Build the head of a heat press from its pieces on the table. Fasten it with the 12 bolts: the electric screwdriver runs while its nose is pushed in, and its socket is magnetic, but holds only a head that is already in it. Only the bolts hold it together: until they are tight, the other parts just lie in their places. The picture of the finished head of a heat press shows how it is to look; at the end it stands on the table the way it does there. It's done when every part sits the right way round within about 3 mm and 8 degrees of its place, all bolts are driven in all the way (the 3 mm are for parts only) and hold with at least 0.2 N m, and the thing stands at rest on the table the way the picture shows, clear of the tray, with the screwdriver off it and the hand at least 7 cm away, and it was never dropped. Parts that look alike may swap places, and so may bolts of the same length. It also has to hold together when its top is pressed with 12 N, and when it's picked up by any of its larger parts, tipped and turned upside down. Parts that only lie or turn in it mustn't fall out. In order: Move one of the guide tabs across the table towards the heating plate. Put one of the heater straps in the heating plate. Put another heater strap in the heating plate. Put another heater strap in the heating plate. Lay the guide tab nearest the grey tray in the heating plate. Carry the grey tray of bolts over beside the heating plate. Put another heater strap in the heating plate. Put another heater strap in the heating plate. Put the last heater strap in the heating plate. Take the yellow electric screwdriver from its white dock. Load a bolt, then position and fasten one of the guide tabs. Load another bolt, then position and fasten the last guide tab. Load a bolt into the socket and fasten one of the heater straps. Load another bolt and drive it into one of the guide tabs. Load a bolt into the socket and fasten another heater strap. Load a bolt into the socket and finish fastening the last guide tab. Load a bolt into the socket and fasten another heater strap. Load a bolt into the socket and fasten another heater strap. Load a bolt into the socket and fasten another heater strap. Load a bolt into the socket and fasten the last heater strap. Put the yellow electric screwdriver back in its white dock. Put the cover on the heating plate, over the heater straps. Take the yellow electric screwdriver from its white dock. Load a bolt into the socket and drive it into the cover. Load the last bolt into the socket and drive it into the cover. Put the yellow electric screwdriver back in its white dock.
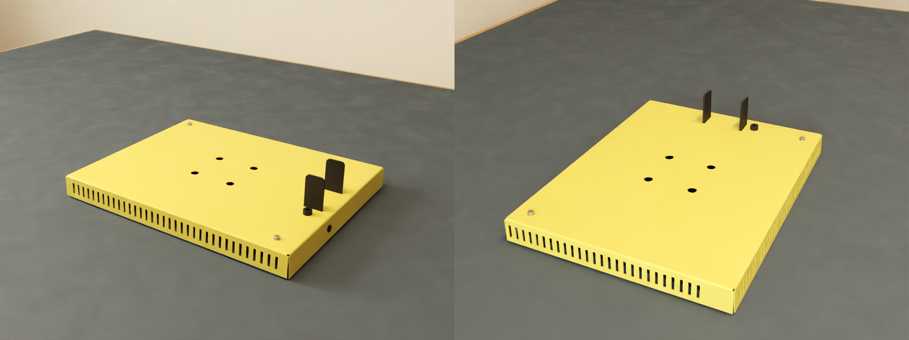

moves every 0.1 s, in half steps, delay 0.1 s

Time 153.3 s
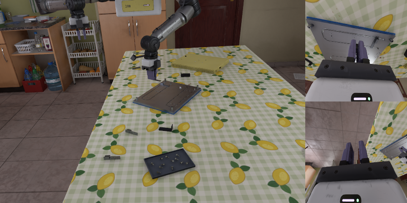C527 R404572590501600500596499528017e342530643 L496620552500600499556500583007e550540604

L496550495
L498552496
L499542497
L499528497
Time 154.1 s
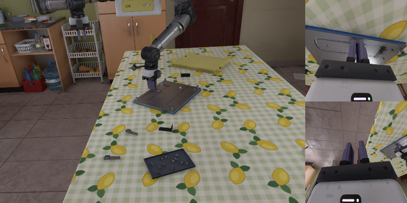C527 R404572590501600500596499528017e342530643 L496633551500600499556501583007e545549605

hold
L500500500
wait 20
L500502500
L501504498
L501506498
L501506498
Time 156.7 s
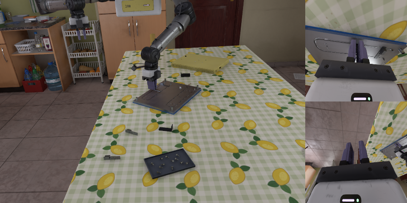C527 R404572590501600500596499528017e342530643 L496633551500600499556500583007e544549605

L501508498
L501506498
L500504500
hold
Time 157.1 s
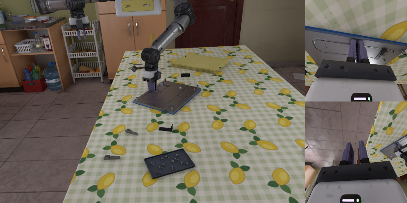C527 R404572590501600500596499528017e342530643 L496635550501600499556500583007e544550606

L500504500
hold
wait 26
L498502499500500500514
L498502499500500500511
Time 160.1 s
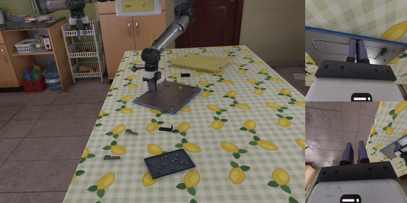C527 R404572590501600500596499528017e342530643 L496635551500600499556500583007e544550606

L498500499
hold
hold
L502500501
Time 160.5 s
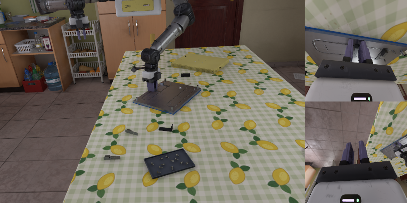C527 R404572590501600500596499528017e342530643 L496635550501600499556500583018e543551606

hold
hold
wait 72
R502500501 L500498500
R508504507500496500500 L500494500
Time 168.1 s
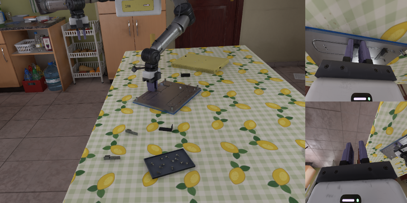C527 R404572590501600500596499528017e342530643 L496635551500600499556500583018e544551606

R516510512499488502526 L501486498
R529522522498478503500 L500474500
R542532535499470506500 L503464502e518470494
R554542549499460509500 L509464508500502500500
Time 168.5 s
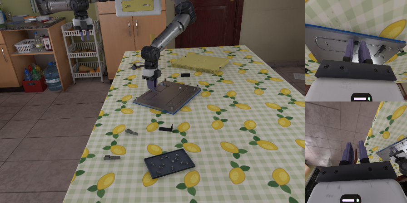C527 R408575593500600499592501539018e343531642 L496631551500600499556500583018e545549605

R564550557498452511500 L519468511500504500500
R573556561498448511500 L530472523500506500500
R575558562500448512500 L543468533500508500500
R578556561500448512500 L559464545502510501500
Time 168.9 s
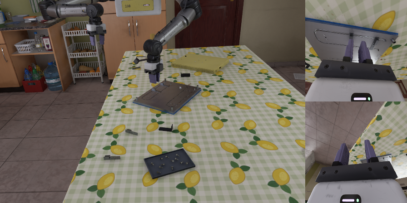C527 R421586605492600496573508568043e348537637 L500624554500600499559501581018e552543605

R576556560502448513500 L569458551502510501500e591456520
R573556561503448514500 L575456554500512500500
R573556561503446514500e579534450 L575454554500514500500
R573552565506446513500 L575456557502514501500
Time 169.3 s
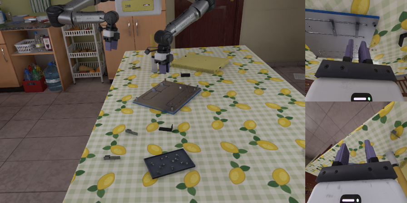C527 R435596616486599493546512588043e361545627 L513616563500600499564501577018e571534609

R573552565506448513500 L574456559502512501500
R575552566507450516500 L573458558501512498500
R576554564507450516500e621526459 L567462555501512498500e570466550
R576554564508448514500e628514463 L556466546502510501500
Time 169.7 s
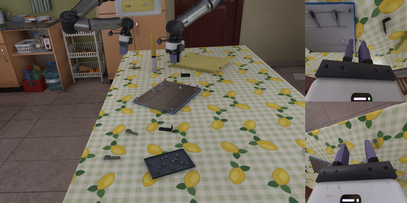C527 R452609631477597490504511599043e381553618 L530606577500600498572501569018e589527619

R573552561510450515500 L545472534502508501500
R565552555510456515500 L530482523501506498500
R555552545509464512500 L517490515501504498500
R540550531506474509500
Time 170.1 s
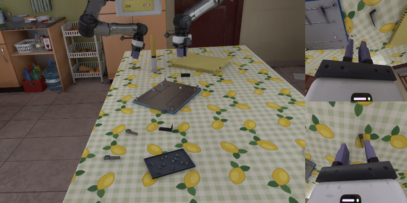C527 R466620643471595487469503595043e407559613 L539601583500600499576501566018e599522627

R525546520504482505500
R513534510 L498500499
R502520504
R500508500500500500500
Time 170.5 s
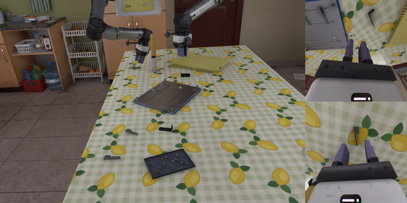C527 R471628647469594486459500591043e417564615 L539601584500600499576500565018e600522628

hold
R500500500
R500500500
L500500500
hold
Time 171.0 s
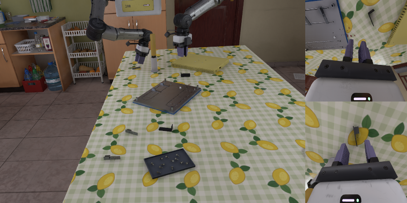C527 R471629647469594486459500591043e417565615 L539601584500600499576500565018e600522628

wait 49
R500502500500500500472
R500512500
R498524499
R498532499
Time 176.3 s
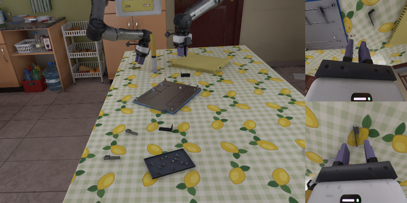C527 R471630647469594486459500591041e417565616 L539601584500600499576500565018e600522628

R498534499
R500526500
R501514498
hold
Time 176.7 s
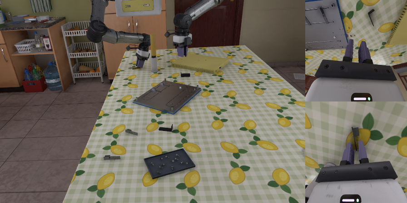C527 R471636647469594486459500591015e417568617 L539601584500600499576500565018e600522628

hold
R500500500500500500484
hold
hold
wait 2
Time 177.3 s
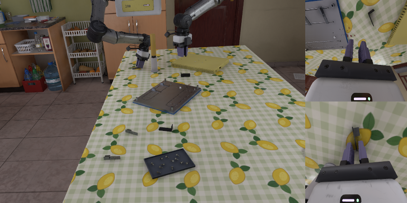C527 R471637647469594486459500591014e417568617 L539601584500600499576500565018e600522628

hold
hold
hold
hold
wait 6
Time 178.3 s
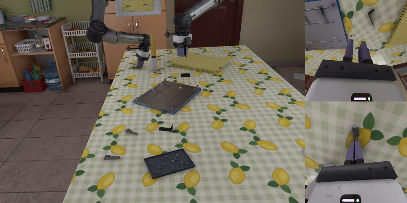C527 R471637647469594486459500591001e417568617 L539601584500600499576500565018e600522628

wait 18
R500496500 L497500501501496503500
R500488500 L493498503502490504503
R500476500 L489496507506478509500
R497464498499502497500 L480492509512464514500
R488460486497510493500e474472484 L473490514518448520500
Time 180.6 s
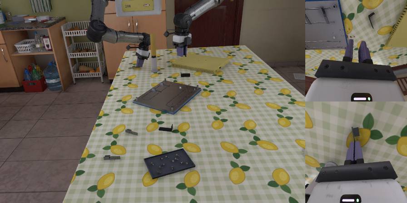C527 R471634647469594486459500591001e417567617 L537600584497600501570501571021e600522628

R475462468496520488500 L466488517526434523500
R459466447494534480500 L462488521535426523500e506510506
R447470433492550471500 L459486525539424524500
R443472421491564464500 L458484524546424521500
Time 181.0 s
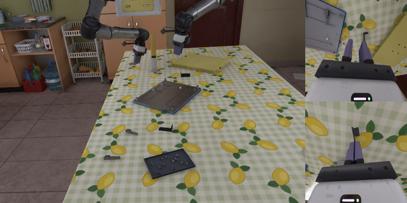C527 R467626641476596487472506596001e406562614 L531598588478597514533494594021e602525629

R445470413494574459500 L458482524550426518500e501512503
R457468413498580457500 L459482522554430514500
R474466416503582457500 L460482520558434512500
R494466424507582457500 L463484522562438509500
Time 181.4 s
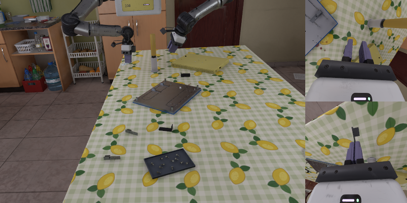C527 R457621626495599490518511598001e378557621 L523595593457587526489467594021e602527630

R509462431513582456500 L463482522564442506500e497512498
R526462438520582459500 L464488520558452505500
R542462446525580459500 L463496519549464504500
R563464454529578459500e517526499 L466506521537476501500
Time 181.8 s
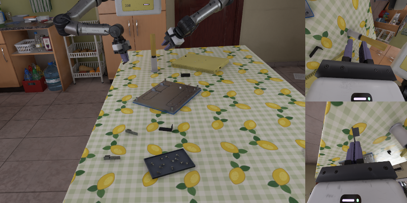C527 R456613610521598493571490570001e368559629 L515591597439569538457430557021e601530630

R578464460535576461500 L469512521523486500500e488510488
R592464467541572464500 L476514516512492500500
R604464474542568465500 L485508510
R606470483541560467500 L494506506
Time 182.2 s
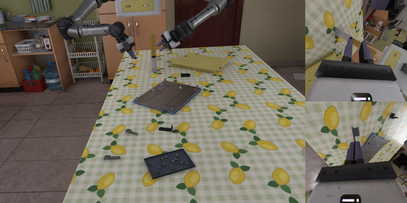C527 R470605601544590497589457516001e374565627 L508593602432559543450419532021e599533628

R598474492537550473500 L498504503
R575482496528536482500
R549488499519522488500
R523494500511510493500
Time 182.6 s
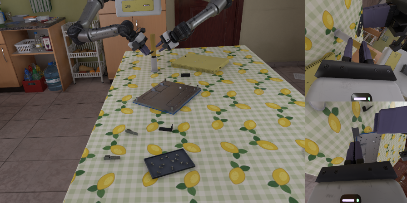C527 R493599597563578499573441464001e388573626 L507594603431559543450419531021e599534627

R509496501
hold
hold
hold
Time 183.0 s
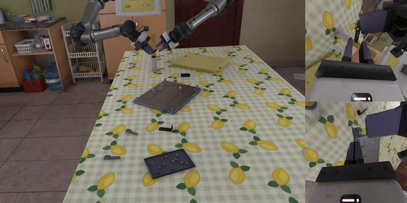C527 R496598597565576501569441458001e390574626 L507594603431559542450419531021e599534627

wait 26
L497500501
L496502502
L491508506
L488512509
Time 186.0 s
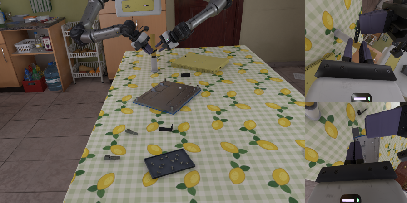C527 R496598597565576500569441458001e390574626 L506594603431559542450419531021e599534627

L485514510
L483512509
L486510508
L490508505
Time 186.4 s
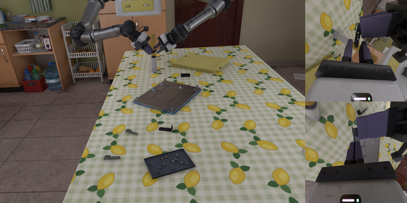C527 R496598597565576500569441458001e390574626 L503597605431559542450419531021e597535626

hold
hold
L501500498500500500479
hold
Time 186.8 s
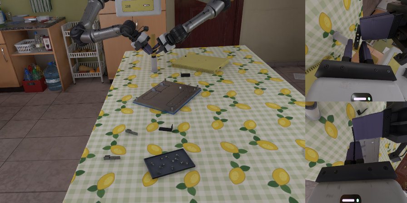C527 R496598597565576500569441458001e390574626 L502598605431559543450419531021e596536626

L500500500
hold
hold
hold
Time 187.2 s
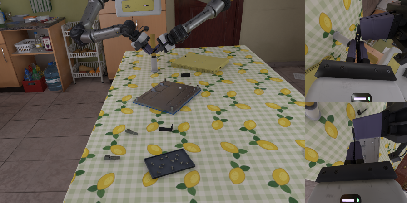C527 R496598597565576500569441458001e390574626 L502598605431559543450419531008e596536626

hold
hold
hold
hold
R500500500
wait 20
R500500500500500500514
R500500500500500500511
hold
hold
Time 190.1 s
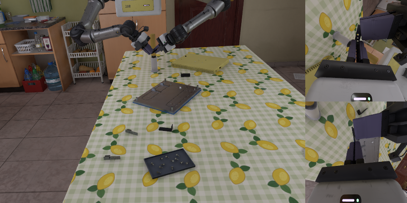C527 R496598597565576500569441458005e390574626 L502598605431559543450419531007e596536626

R497500501
R495494501
R487486502 L500502500
R478474501 L503506499
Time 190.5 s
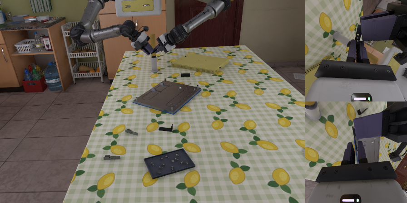C527 R496597597565576500569441458012e390574626 L502598605431559543450419531007e596536626

R469468500e471478499 L505508499
R463470499499502502500 L509510496501498498500
R459476498500502504500 L512512488502494492500
R451490496502502508500 L518518474507488481500
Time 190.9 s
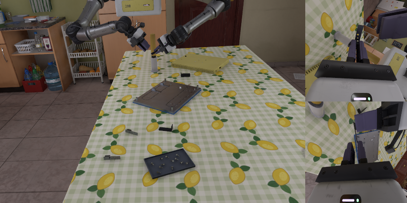C527 R491592598565576500569441458012e384570626 L503599605431559543450419531007e597537626

R439500493503504514500 L527522456511478470500
R419506491505506519500 L537530436514468457500e476462474
R403510490505506522500 L545536422515458448500
R391514490506508525500 L549540411516448442500
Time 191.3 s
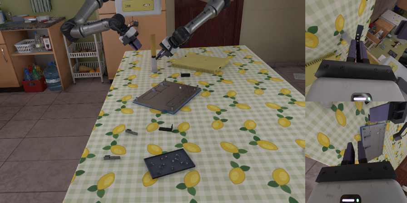C527 R477591596557582499573449455012e376566627 L509604597438569537431430516007e594532623

R387518490505508526500 L553542408515442441500
R391516490504508528500 L557542406509438442500e456482469
R392514489504508528500 L561542403504436444500e460500473
R392514489502510527500e449468523 L561540403500432446500e461514476
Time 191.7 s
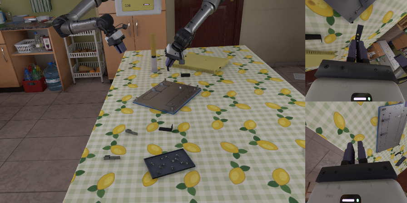C527 R454594594541591499578464449012e363560633 L520612578458588525410464477007e585526616

R390516489502510527500 L560538405495432450500
R388510488502510527500 L554536411491434457500e455520478
R390514489502510527500 L546540420490442463500e458538484
R393512491502510527500 L537542438490452470500
